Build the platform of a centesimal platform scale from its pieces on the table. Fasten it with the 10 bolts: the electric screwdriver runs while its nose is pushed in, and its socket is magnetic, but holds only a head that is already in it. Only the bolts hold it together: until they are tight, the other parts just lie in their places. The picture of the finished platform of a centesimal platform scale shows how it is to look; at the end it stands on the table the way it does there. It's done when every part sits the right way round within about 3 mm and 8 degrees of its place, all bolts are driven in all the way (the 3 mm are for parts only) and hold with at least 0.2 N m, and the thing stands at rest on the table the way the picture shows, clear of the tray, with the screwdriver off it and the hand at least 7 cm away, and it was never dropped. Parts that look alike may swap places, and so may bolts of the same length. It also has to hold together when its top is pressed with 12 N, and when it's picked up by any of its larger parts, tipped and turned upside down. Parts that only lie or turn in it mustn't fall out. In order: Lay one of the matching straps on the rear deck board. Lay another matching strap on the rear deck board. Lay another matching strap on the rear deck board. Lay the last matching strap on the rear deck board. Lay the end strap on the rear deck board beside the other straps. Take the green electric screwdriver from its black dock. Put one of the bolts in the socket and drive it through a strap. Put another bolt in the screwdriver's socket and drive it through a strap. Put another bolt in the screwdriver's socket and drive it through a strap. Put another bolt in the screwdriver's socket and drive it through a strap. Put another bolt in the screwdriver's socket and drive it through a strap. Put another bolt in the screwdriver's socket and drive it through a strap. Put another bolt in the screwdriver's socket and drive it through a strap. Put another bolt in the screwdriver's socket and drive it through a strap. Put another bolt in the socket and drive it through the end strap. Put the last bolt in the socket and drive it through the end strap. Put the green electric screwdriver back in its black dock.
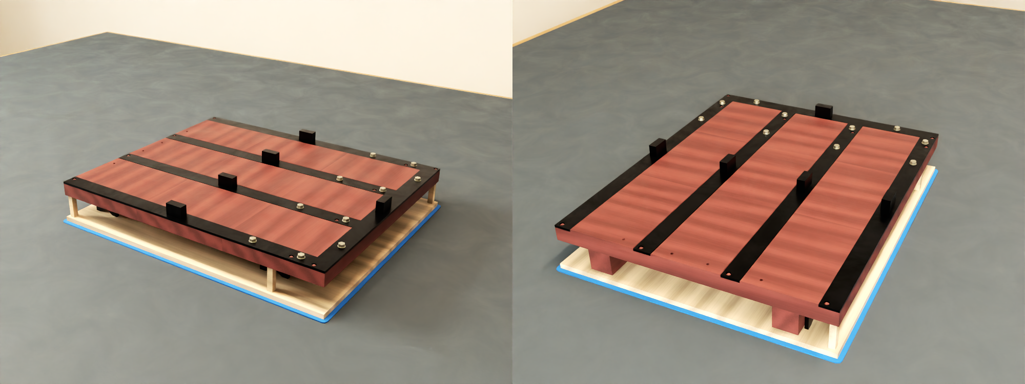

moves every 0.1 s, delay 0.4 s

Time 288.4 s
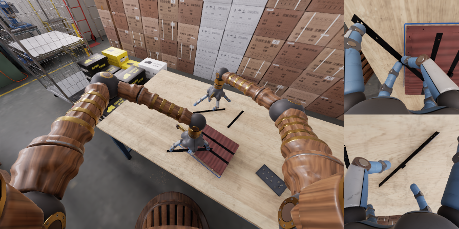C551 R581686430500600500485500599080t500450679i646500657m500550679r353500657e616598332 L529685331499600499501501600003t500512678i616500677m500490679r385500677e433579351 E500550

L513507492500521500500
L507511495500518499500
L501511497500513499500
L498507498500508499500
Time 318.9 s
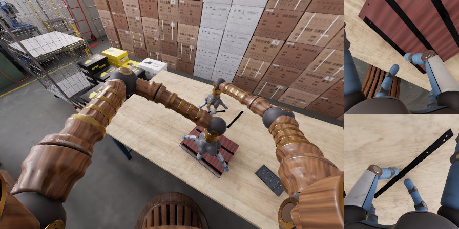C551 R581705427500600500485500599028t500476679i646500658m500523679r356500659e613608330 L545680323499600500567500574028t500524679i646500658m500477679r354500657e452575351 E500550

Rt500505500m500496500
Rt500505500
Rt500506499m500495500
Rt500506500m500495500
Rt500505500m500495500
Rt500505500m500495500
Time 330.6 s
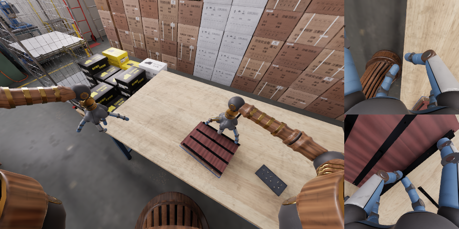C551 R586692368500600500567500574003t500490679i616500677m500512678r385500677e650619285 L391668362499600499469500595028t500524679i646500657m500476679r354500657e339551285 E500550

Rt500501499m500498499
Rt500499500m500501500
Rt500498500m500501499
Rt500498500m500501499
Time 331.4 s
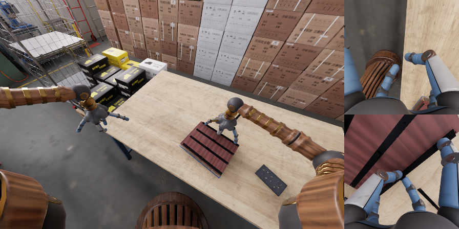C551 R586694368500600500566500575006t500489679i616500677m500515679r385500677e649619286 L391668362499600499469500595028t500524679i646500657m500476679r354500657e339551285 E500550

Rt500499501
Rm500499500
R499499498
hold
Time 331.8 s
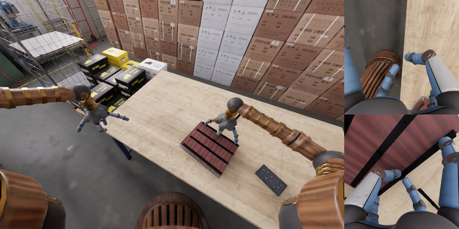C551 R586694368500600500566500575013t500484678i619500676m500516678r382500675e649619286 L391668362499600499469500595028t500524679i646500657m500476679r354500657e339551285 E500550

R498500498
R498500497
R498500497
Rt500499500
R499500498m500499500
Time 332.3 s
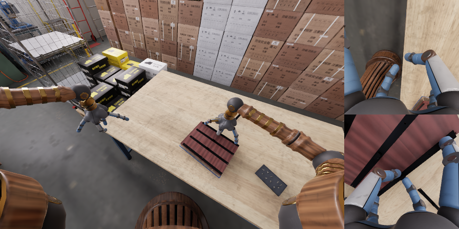C551 R586694368500600500567500575012t500484679i619500676m500516678r381500675e649619286 L391668362499600499469500595028t500524679i646500657m500476679r354500657e339551285 E500550

R499500498
R499500498
R500499499t500498500
R502497500
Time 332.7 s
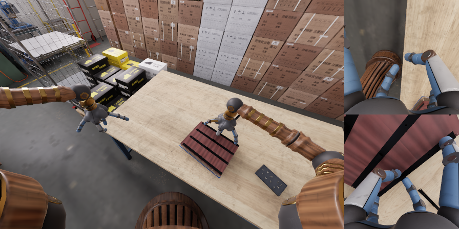C551 R585694367500600500566500575012t500485679i619500676m500516679r381500675e649619286 L391668362499600499469500595028t500524679i646500657m500476679r354500657e339551285 E500550

R503494501t500496500i508500496m500501499r492500496
R502486500i516500490m500502499r483500491
R500479499t500497500i516500490m500504499
R500477499t500497500i516500489m500505500r484500489
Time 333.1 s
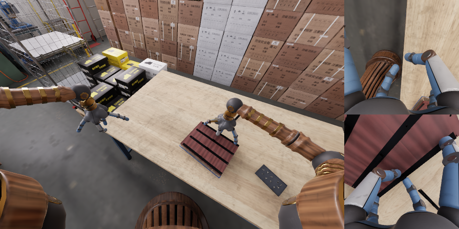C551 R584694367500600500566500575014t500484679i619500676m500517679r381500675e649619286 L391668362499600499469500595028t500524679i646500657m500476679r354500657e339551285 E500550

R500478499t500497500i512500491m500505501r488500491e503489506
R500484500t500497500i508500493m500504501r491500493
R500489500i505500496r495500496
hold
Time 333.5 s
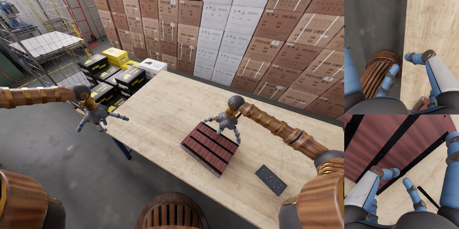C551 R585688367500600500566500575019t500480679i632500668m500518678r367500668e650617286 L391668362499600499469500595028t500524679i646500657m500476679r354500657e339551285 E500550

hold
Rr499500499
hold
hold
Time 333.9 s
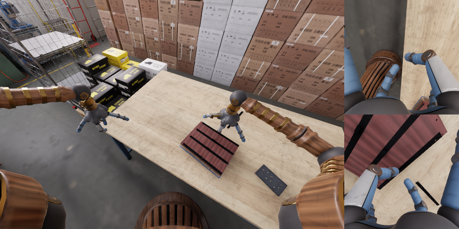C551 R585681368500600500567500575027t500476679i644500659m500523679r356500659e651614287 L391668362499600499469500595028t500524679i646500657m500476679r354500657e339551285 E500550

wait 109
R501499499
R503493502500498500500
R507484505500495500500
R517486514500486500500
R528495525500477501500
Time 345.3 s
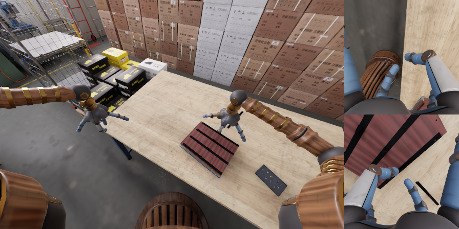C551 R585681367500600500566500575028t500476679i646500658m500524679r354500658e651614288 L391668362499600499469500595028t500524679i646500657m500476679r354500657e339551285 E500550

R536501531500472501500e504479511
R539503532501470500500
R540503531501469500500
R540503530501469500500
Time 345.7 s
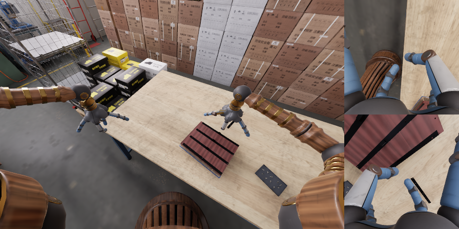C551 R590676373501600499554500584028t500476679i646500658m500524679r354500658e653610289 L391668362499600499469500595028t500524679i646500657m500476679r354500657e339551286 E500550

R538504531501469500500e496485516
R536505533501470500500 Le502499504
R536505533501470499500
R537504533502470499500
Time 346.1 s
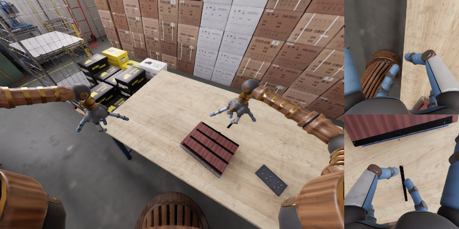C551 R607677387500600499510501600028t500476679i646500658m500524679r354500658e654601293 L391668362499600499469500595028t500524679i646500657m500476679r354500657e338551285 E500550

R532507527502472500500
R524511519501476499500
R514514510501481499500e490502512
R505515502501487499500
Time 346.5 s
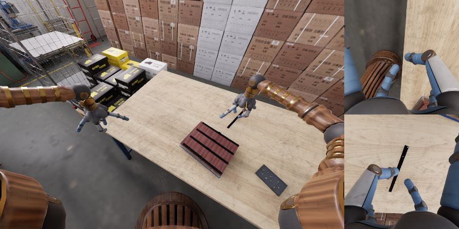C551 R626680404499600499458501591028t500476679i646500658m500524679r354500658e650595303 L391668362499600499469500595028t500524679i646500657m500476679r354500657e339550285 E500550

R500511499502493499500
hold
hold
hold
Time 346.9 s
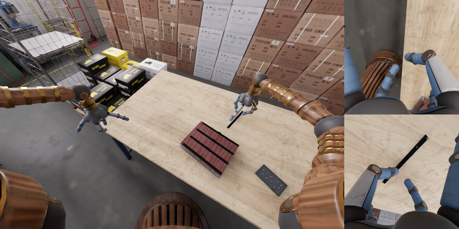C551 R633685409499600499434500575028t500476679i646500658m500524679r354500658e646595308 L391668362499600499469500595028t500524679i646500657m500476679r354500657e339550285 E500550

hold
hold
hold
hold
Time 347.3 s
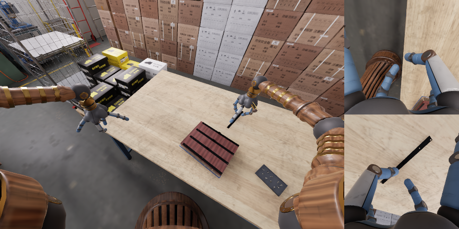C551 R633687410500600500431500572028t500476679i646500658m500524679r354500658e646596307 L391668362499600499469500595028t500524679i646500657m500476679r354500657e339550285 E500550

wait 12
R500505499
R500513499
R500521499
R501526499
R501526499e489511508
R501522499500500499500
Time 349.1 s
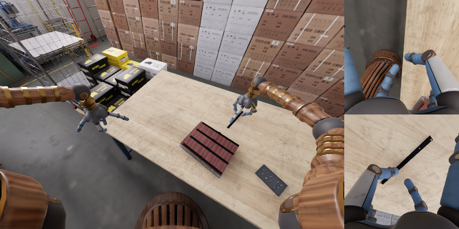C551 R633690410500600500431500572028t500476679i646500658m500524679r354500658e645598308 L391668362499600499469500595028t500524679i646500657m500476679r354500657e339550285 E500550

R500517498
R499513498
R500506499
hold
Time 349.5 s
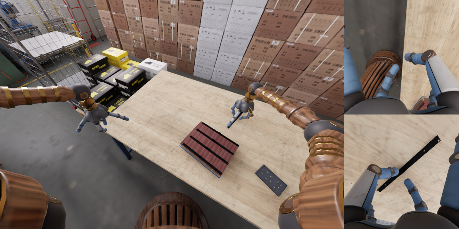C551 R633700410500600500431500572028t500476679i646500658m500524679r354500658e643602309 L391668362499600499469500595028t500524679i646500657m500476679r354500657e339550285 E500550

hold
Rt500504500m500496500
Rt500505500m500495500
Rt500505500m500495500
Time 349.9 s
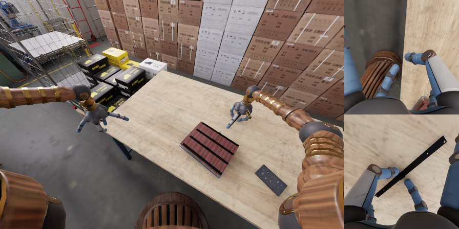C551 R633705410500600500431500572028t500476679i646500658m500523679r354500658e641605309 L391668362499600499469500595028t500524679i646500657m500476679r354500657e339550285 E500550

Rt500505500m500494500
Rt500505500m500494500
Rt500505500m500494500
Rt500505500m500493499
Rt500505500m500493499
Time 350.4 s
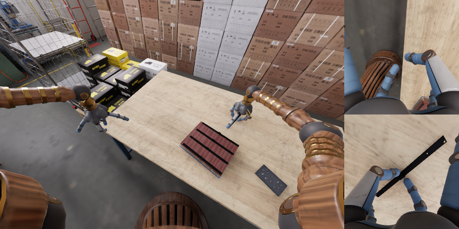C551 R633705410500600500431500572019t500481679i646500658m500520679r354500658e641605309 L391668362499600499469500595028t500524679i646500657m500476679r354500657e339550285 E500550

Rt500500499m500493499
Rt500501499m500498499
Rt500506497i499500501m500493495r502500502
Rt500510495i495500504m500488492r507500506
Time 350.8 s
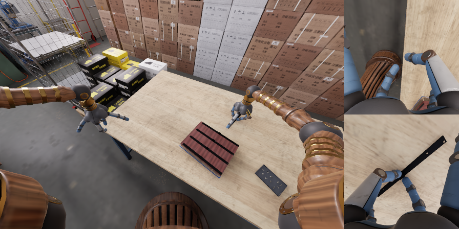C551 R633705410500600500431500572007t500487679i646500658m500514680r354500658e641605309 L391668362499600499469500595028t500524679i646500657m500476679r354500657e339550285 E500550

Rt500511494i491500507m500485491r508500506
Ri492500506r508500506
Ri492500506r508500506
Ri492500506r508500505
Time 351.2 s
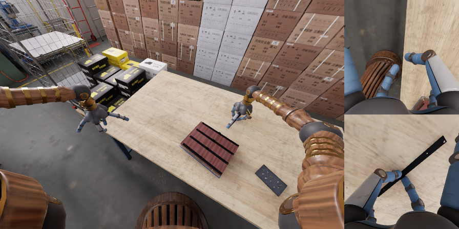C551 R633705410500600500431500573005t500488679i646500658m500512679r355500658e641605309 L391668362499600499469500595028t500524679i646500657m500476679r354500657e339550285 E500550

Ri492500505r508500505
R500496499i492500505r508500505
R500486499i492500505r508500505
R496475497i492500505r508500505
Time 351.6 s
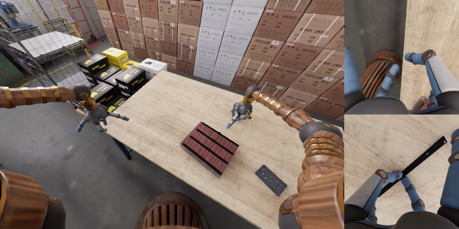C551 R633705409500600500431500572003t500489678i635500666m500511679r365500666e641605309 L391668362499600499469500595028t500524679i646500657m500476679r354500657e339550285 E500550

R485469494i492500504r509500504e508486498
R474470490500499500500i495500502m500485491r507500504
R464478485i497500501r505500502
R457484482499499501500i496500501e504497497
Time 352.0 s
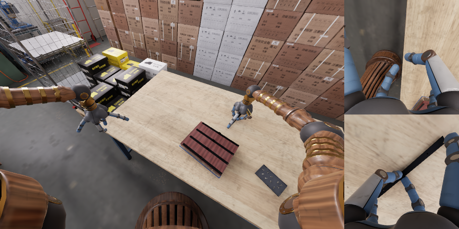C551 R633703409500600500431500573003t500489678i626500672m500511679r374500672e642604309 L391668362499600499469500595028t500524679i646500657m500476679r354500657e339550285 E500550

R454488480
R454489479499499501500e500499501
R453491480499498501500
R452493481
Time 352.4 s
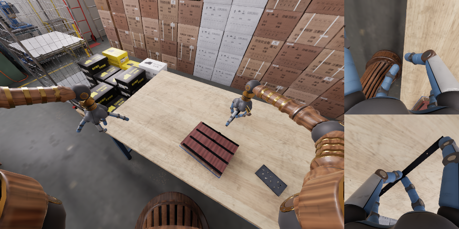C551 R623691405501600501431500572003t500489678i619500676m500511679r383500676e646600305 L391668362499600499469500595028t500524679i646500657m500476679r354500657e339550285 E500550

R451496482499499501500e492504509
R452497483
R452498483500499501500
R452498482e487505513
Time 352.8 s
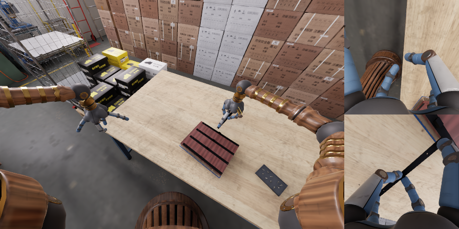C551 R603686397501600500429500571003t500489678i615500677m500511679r384500677e648598304 L391668362499600499469500595028t500524679i646500657m500476679r354500657e339550285 E500550

R451499481499498500500
R452499480
R452499479
R454498480500499501500e483506516
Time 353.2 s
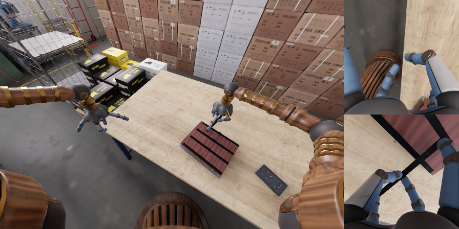C551 R579685388500600501428500570003t500489678i615500677m500511679r384500677e644601308 L391668362499600499469500595028t500524679i646500657m500476679r354500657e339550285 E500550

R455498480
R457499480500499501500
R463505483
R474511488499499500500
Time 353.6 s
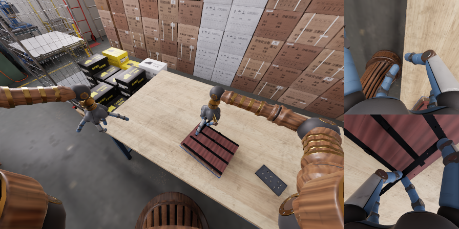C551 R560685381501600500427501569003t500489678i615500677m500511679r384500677e638604313 L391668362499600499469500595028t500524679i646500657m500476679r354500657e339550285 E500550

R487513494e489506506
R496512498500499501500
hold
R501501499
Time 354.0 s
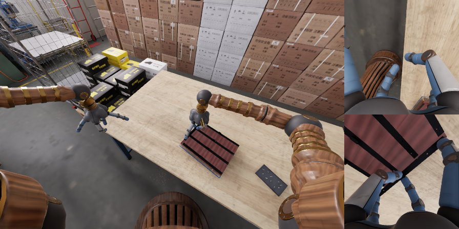C551 R541685373500600500427500568003t500489678i615500677m500511679r384500677e631607319 L391668362499600499469500595028t500524679i646500657m500476679r354500657e339550285 E500550

hold
hold
hold
hold
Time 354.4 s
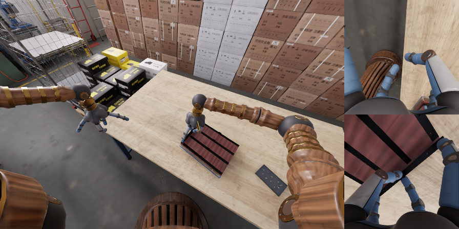C551 R537691371500600500426500567003t500489678i615500677m500511679r384500677e628610320 L391668362499600499469500595028t500524679i646500657m500476679r354500657e339550285 E500550

hold
hold
hold
hold
hold
hold
hold
Rt500509495
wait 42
R501500499
R501502500
R501505500
R501505500
R501504499
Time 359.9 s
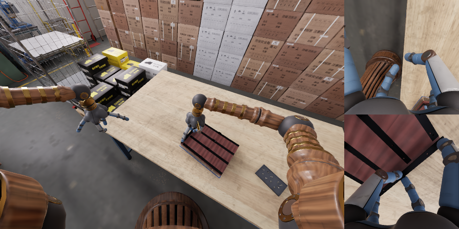C551 R537691371500600500426500567003t500489678i615500677m500511679r384500677e628610320 L391668362499600499469500595028t500524679i646500657m500476679r354500657e339550285 E500550

hold
R501500499t500507496m500487492
Rt500503498m500494497
Rt500499500m500501500
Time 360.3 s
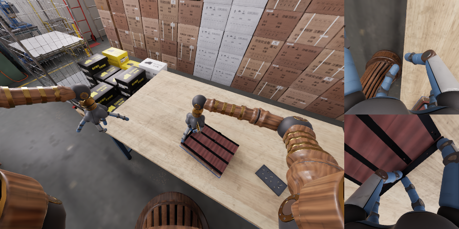C551 R537693372500600500426500567003t500489678i615500677m500511679r384500677e627611320 L391668362499600499469500595028t500524679i646500657m500476679r354500657e339550285 E500550

Rt500499500
Rt500499500m500502500
hold
Ri502500499r498500499
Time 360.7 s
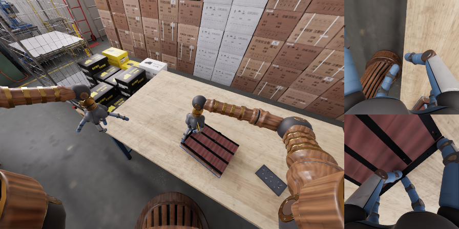C551 R537693372500600500426500567005t500488679i615500677m500512679r384500677e627611320 L391668362499600499469500595028t500524679i646500657m500476679r354500657e339550285 E500550

Rt500498500m500502500
hold
hold
hold
